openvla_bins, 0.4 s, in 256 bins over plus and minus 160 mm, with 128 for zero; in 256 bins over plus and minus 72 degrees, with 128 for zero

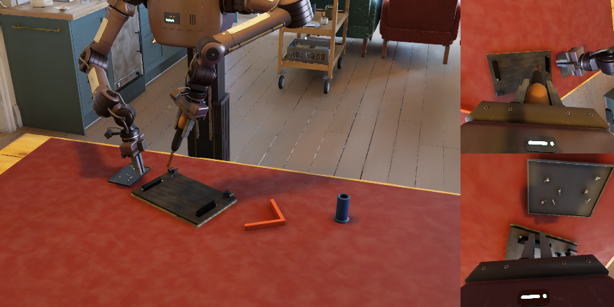R -320 60 1937, 18 91 36, 26 -40 88, 10. L -156 -76 1743, -35 78 52, -62 -61 50, 34. Base. Camera 1007, -1 -89 -46

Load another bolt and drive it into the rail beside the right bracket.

90 122 143 142 184 162 23 99 108 132 125 136 148 0 128 128 128
